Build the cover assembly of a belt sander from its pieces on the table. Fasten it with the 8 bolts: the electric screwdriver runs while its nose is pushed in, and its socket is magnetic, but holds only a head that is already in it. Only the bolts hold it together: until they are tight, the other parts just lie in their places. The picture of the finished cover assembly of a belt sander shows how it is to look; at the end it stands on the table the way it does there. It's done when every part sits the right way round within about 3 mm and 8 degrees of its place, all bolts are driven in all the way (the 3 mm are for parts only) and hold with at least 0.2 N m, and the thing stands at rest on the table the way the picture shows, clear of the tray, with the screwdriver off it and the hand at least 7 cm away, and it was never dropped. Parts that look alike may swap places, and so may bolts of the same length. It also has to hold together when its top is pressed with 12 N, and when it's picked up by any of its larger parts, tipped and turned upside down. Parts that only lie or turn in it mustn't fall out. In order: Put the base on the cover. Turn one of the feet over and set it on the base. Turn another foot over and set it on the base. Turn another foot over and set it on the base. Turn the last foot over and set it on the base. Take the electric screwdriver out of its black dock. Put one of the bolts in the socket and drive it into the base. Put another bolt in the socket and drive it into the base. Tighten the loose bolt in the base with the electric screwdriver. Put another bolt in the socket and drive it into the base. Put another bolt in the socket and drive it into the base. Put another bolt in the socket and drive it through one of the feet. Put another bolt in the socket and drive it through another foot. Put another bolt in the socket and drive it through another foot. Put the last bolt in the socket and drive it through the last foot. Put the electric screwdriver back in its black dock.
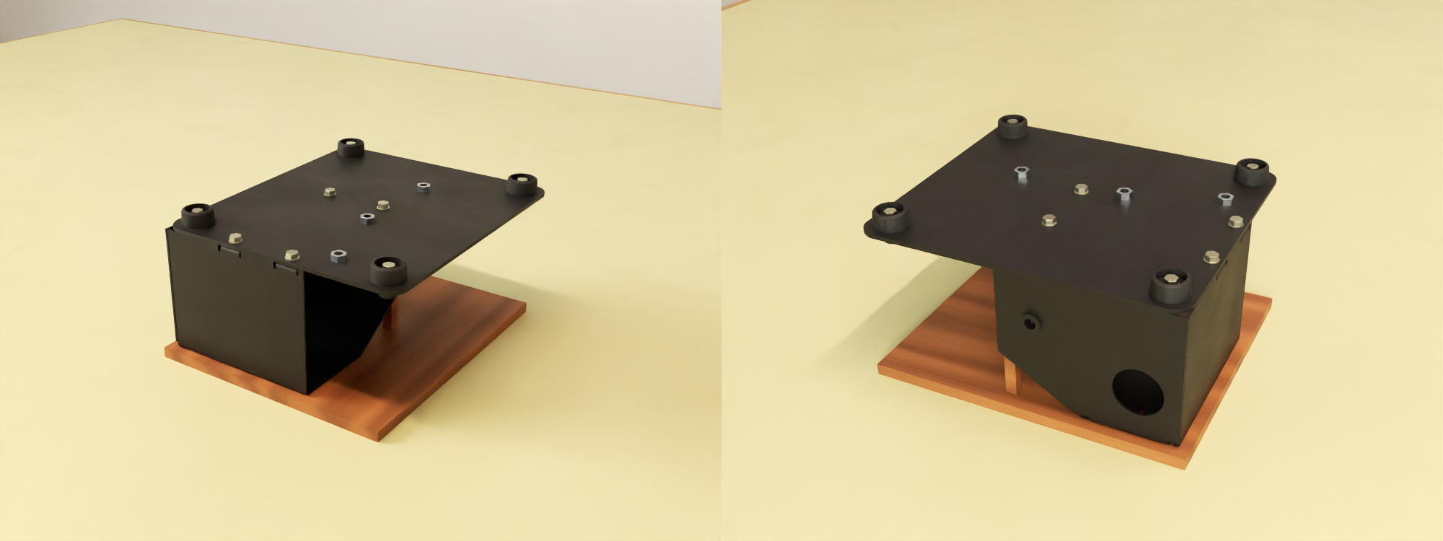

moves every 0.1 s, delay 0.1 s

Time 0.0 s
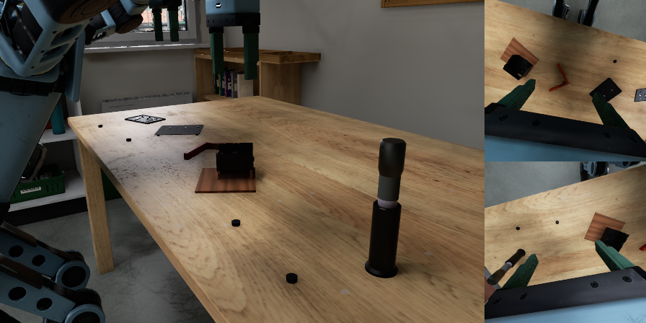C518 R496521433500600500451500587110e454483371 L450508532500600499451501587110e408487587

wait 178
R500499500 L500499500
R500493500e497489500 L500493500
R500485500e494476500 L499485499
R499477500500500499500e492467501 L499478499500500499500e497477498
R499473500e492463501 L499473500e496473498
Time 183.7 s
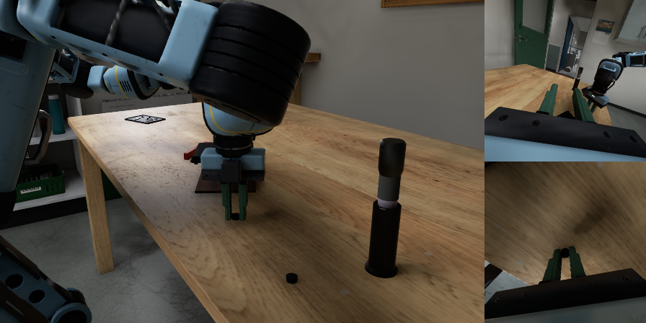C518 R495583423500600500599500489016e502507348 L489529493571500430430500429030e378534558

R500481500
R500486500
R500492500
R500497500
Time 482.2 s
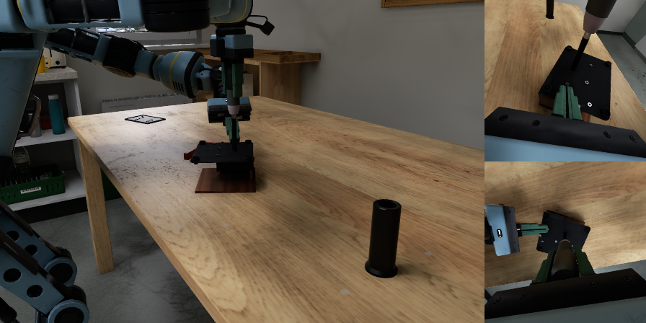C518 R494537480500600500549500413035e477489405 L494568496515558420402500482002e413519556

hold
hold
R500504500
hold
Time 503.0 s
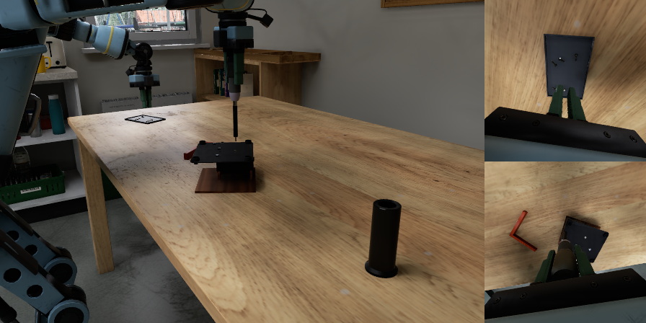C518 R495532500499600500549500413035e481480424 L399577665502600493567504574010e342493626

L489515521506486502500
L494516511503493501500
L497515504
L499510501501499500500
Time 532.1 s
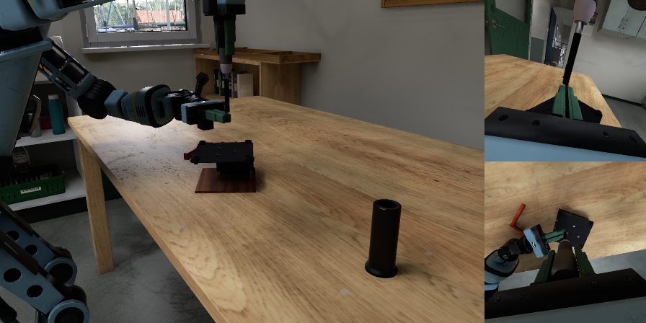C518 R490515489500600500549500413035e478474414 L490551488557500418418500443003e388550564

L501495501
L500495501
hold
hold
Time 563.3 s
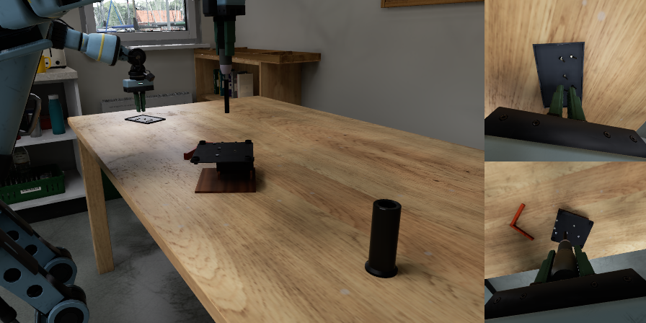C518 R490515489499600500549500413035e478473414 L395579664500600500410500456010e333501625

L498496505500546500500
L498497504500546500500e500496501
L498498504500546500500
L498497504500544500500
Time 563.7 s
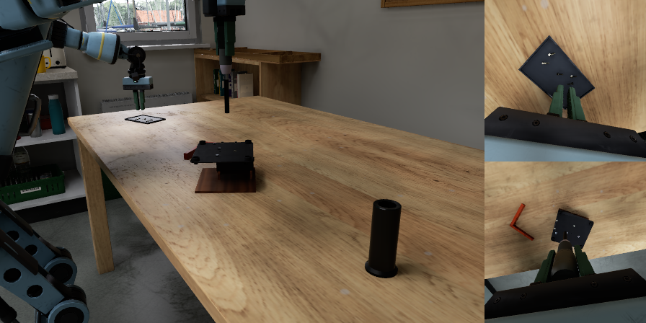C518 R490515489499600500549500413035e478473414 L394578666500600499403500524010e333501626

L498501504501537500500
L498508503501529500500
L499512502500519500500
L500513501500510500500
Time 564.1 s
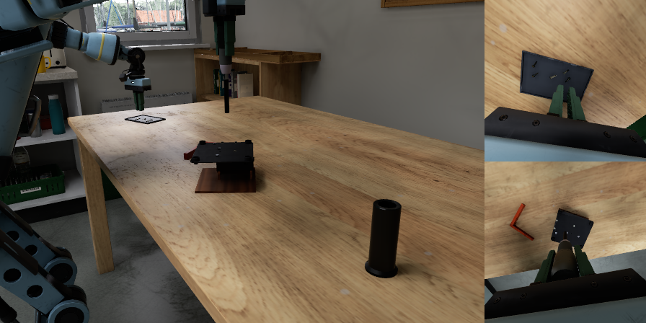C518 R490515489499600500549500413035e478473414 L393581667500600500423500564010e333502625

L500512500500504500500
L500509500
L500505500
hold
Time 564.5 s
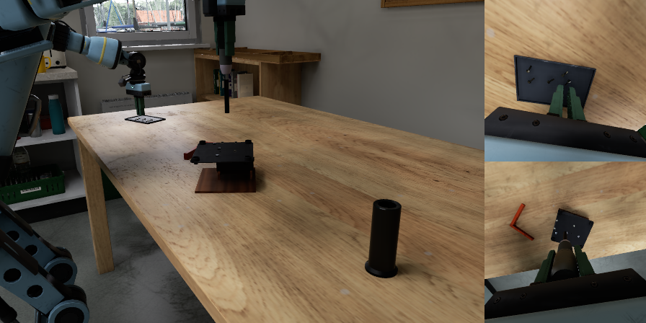C518 R490515489499600500549500413035e478473414 L393585667500600500426500567010e335503625

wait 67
L500501500
L499504500500501500500
L499506500
L500507500
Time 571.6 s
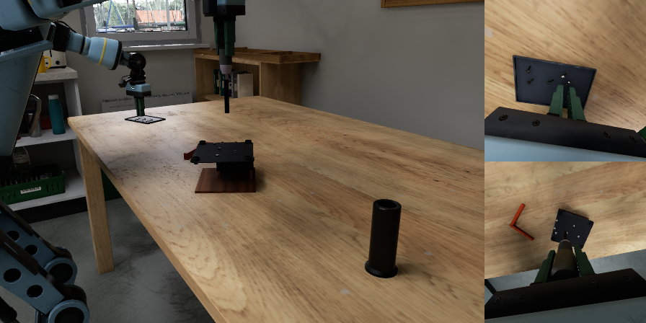C518 R490515489499600500549500413035e478473414 L393586667500600500426500567010e335504625

L501506500
L500505500
hold
hold
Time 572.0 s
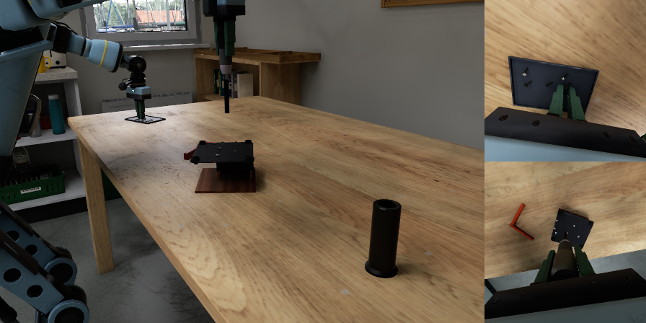C518 R490515489499600500549500413035e478473414 L393588668500600500426500567010e336505625

L499502500500501500491
hold
hold
hold
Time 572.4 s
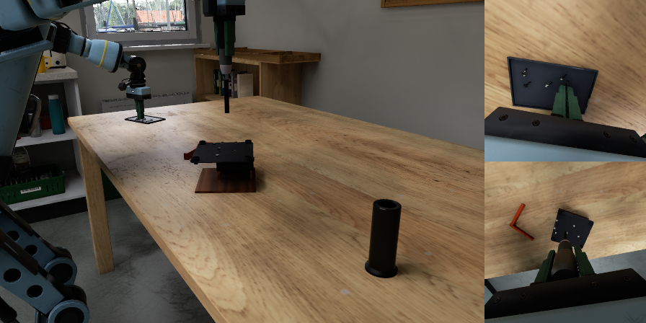C518 R490515489499600500549500413035e478473414 L393588668500600500427500568002e336505625

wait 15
L500500500
L500497500
L501492498499499500500
L503486495499498500500
L506484489497497498500
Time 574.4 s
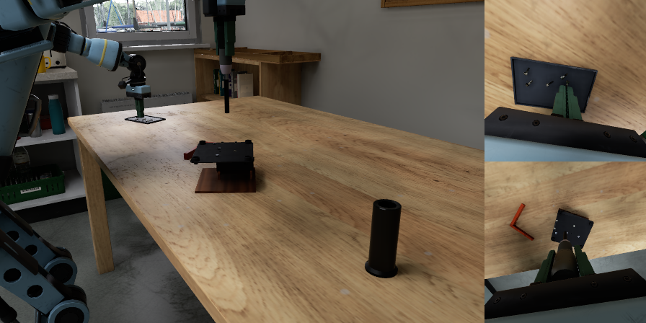C518 R490515489499600500549500413035e478473414 L393585667500600499426501567002e335504625

L511484479494495497500
L515487469492492495500
L520491459489490494500
L523493453487488494500e496497500
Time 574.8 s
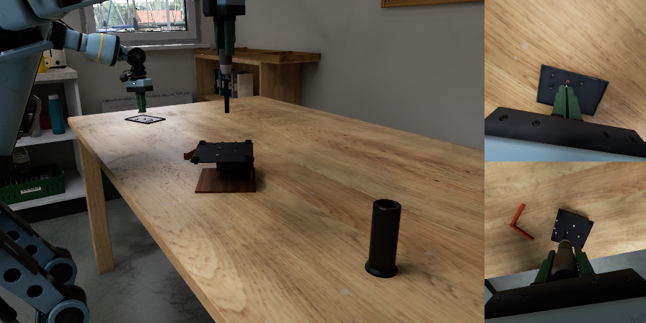C518 R490515489499600500549500413035e478473414 L400579654508599488419513557002e331502625

L524494451486488494500
L524494451486488494500
L523495450485488495500
L524494450485488495500
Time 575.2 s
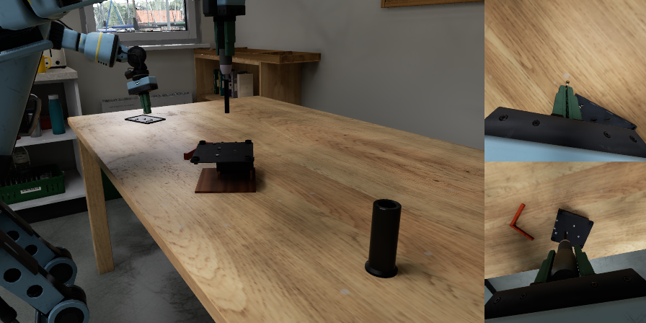C518 R490515489499600500549500413035e478473414 L410576632519594471412530537002e330502625

L524493451485489495500
L524493452484489496500
L525493451484489497500e507504500
L525493452484490497500
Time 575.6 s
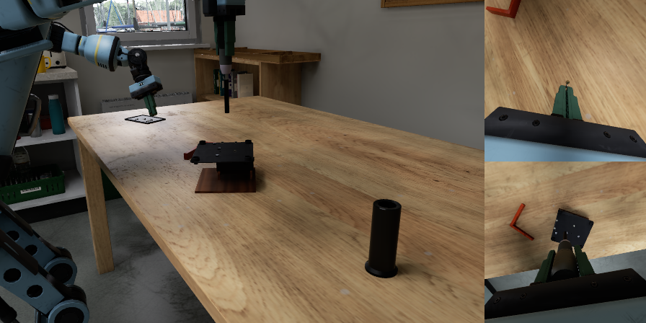C518 R490515489499600500549500413035e478473414 L421574610531584454409540513002e332505625

L524492452483490497500
L523493452483491498500
L524492452483491499500
L524492452483491499500
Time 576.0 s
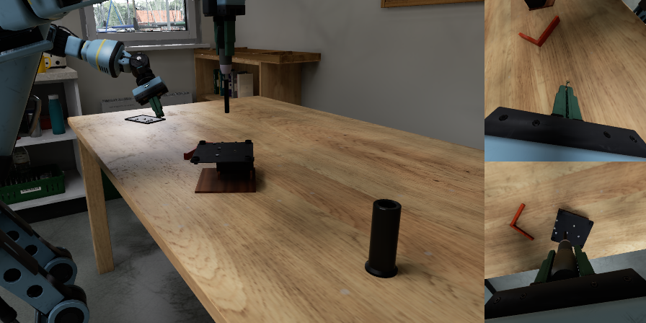C518 R490515489499600500549500413035e478473414 L431570589540569440410543489002e336509624

L522492452483492499500e514512496
L522492453482493499500
L522492453482493500500
L523492453482494501500
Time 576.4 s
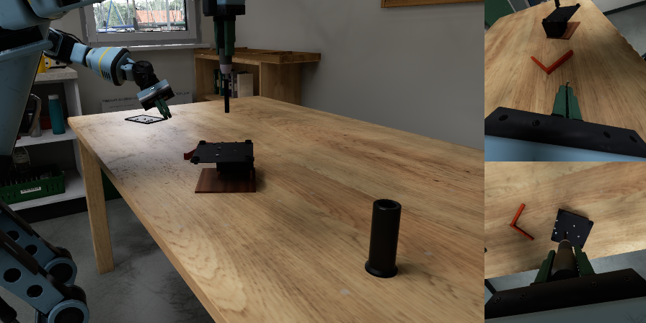C518 R490515489499600500549500413035e478473414 L441567568548551429413537468002e343516621

L523491454482494500500
L522492454482495500500e519523488
L521492454481495501500
R498499502 L522491454481496502500
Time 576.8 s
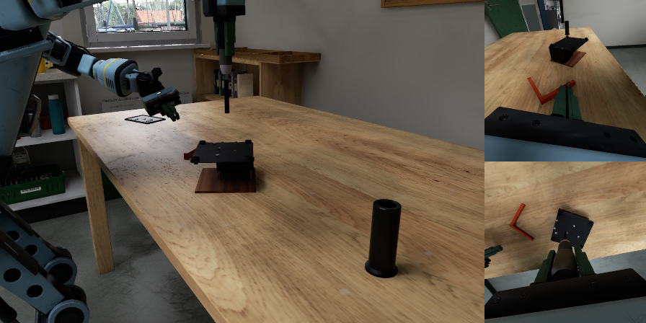C518 R490515489499600500549500413035e478473414 L451563547553531421415524453002e352527616

R495498506 L523491454481497501500
R490499512 L522491454482497501500
R483500520 L521492456483498502500
R477500527 L520493461485499502500
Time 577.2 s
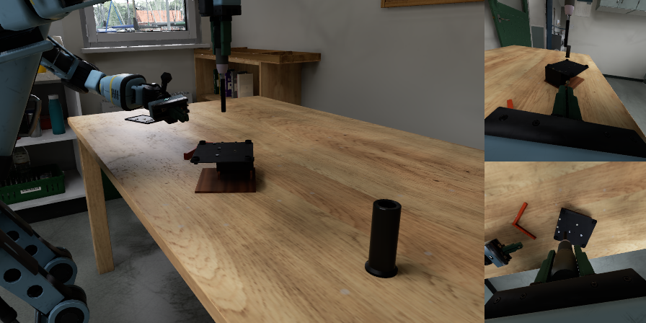C518 R486515494499600500549500413035e479472419 L461559527555510417417508445002e361540604

R472500533 L517495467489499501500
R470501534 L514496473493499500500
R473502531e500494530 L511498481496499500500
R478504525 L508499487
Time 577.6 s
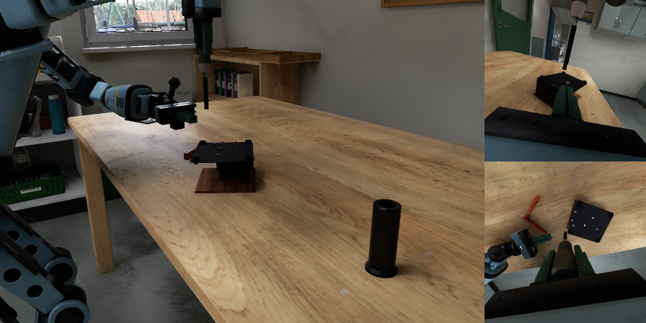C518 R474516509499600500549500413035e480471432 L468558515556500417417500444002e368547593

R485506517 L505500492500500500500
R492507510 L503501496
R496504504 L502500498
R498502502
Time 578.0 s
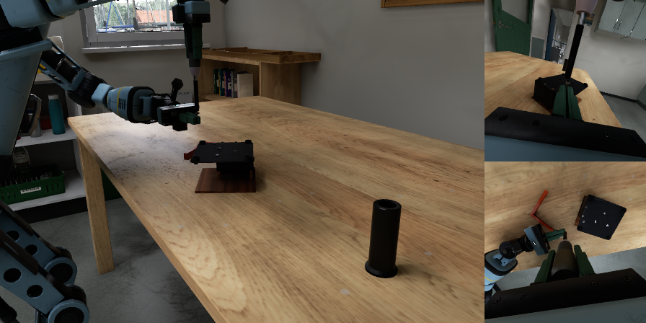C518 R469518514499600500549500413035e480471438 L469558513556500417417500444002e370547592

L500499500
hold
hold
hold
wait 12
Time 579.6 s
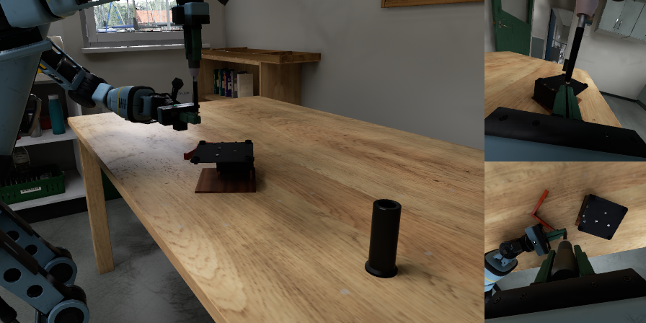C518 R469519514499600500549500413035e480471438 L469557513556500417417500444002e370547592

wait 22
L500500500500500500509
L499500500
L498499501
L498498501e500496504
hold
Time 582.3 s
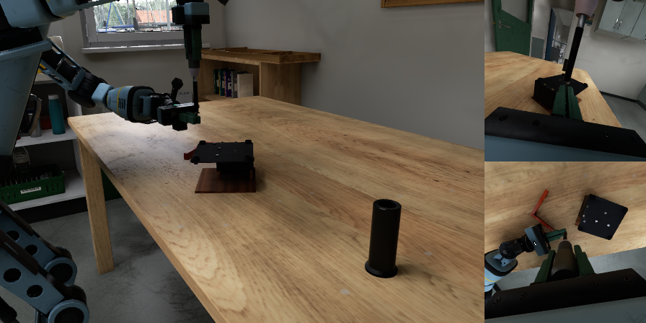C518 R469519514499600500549500413035e480471438 L469557513556500417417500444003e370546593

L499496499
L499495499500500500509
L500493500
L500494500
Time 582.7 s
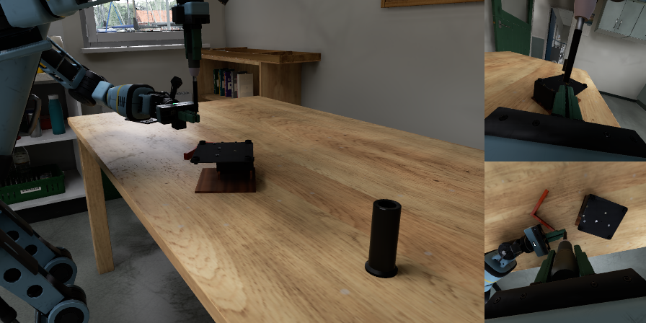C518 R469518514499600500549500413035e480471438 L469556513556501417417500444003e370545594

L500496500
hold
hold
hold
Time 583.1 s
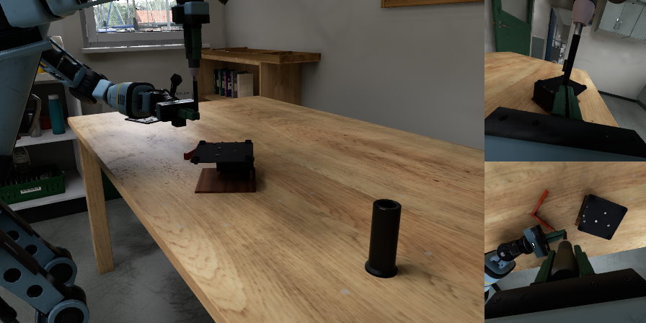C518 R469518514499600500549500413035e480471438 L469555513556501417417500444003e370544594

hold
hold
hold
L500498500
L500497500
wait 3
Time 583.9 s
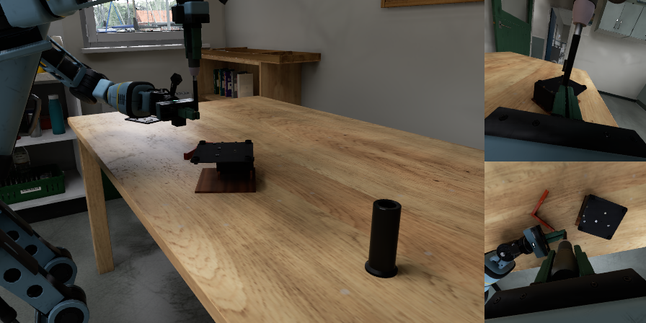C518 R469518514499600500549500413035e480471438 L469554513556501417417500444003e370544595

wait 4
L501499500
L501501501
L501501501
L502499501
L502497501
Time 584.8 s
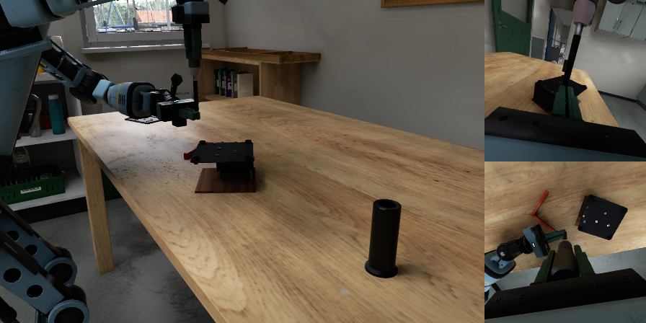C518 R469518514500600500549500413035e480471438 L469555513556501417417500444003e371544594

L501495501
L500495501
hold
hold
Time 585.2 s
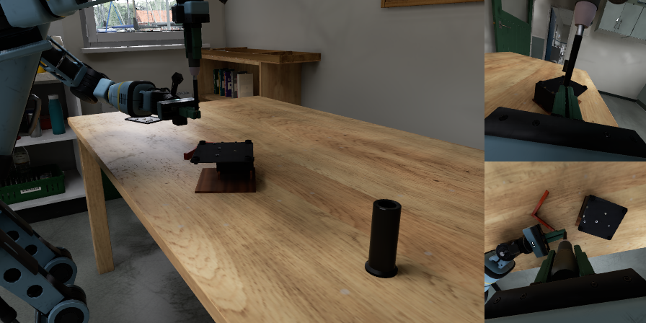C518 R469518514499600500549501413035e480471438 L469554514556501417417500444003e371543595

hold
hold
L499498500
hold
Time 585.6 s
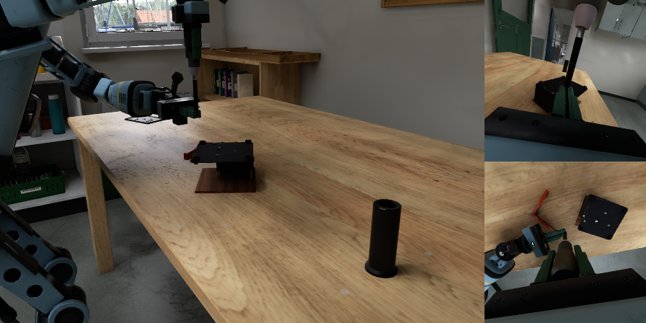C518 R469518514499600500549501413035e480471438 L469554514556501417417500444003e371543595

L499499499
L500499499
hold
hold
L500500500
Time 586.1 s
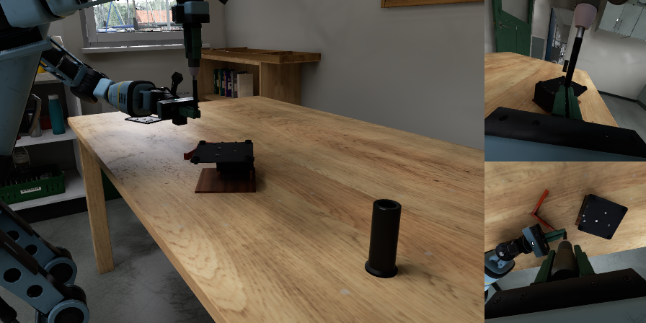C518 R469518514499600500549501413035e480471438 L469554513556501417417500444003e371543595

L500501501
L500502501
hold
L500501500
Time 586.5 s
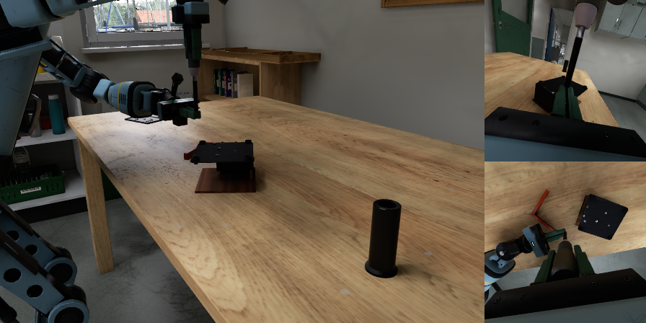C518 R469519514499600500549501413035e480471438 L469554513556501417417500444003e371544594

hold
hold
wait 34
L500500500500500500514
L500500500500500500512
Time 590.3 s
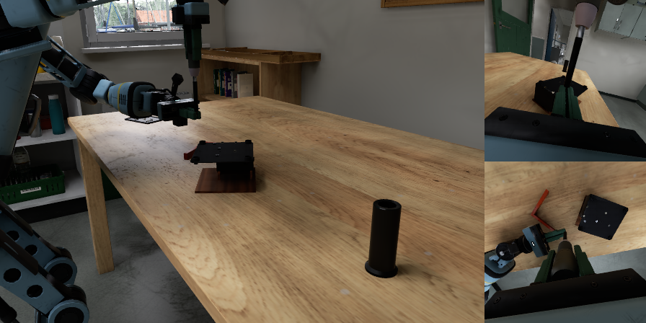C518 R469519514499600500549501413035e480471438 L469554513556500417417500444004e371544594

L500501500
hold
hold
hold
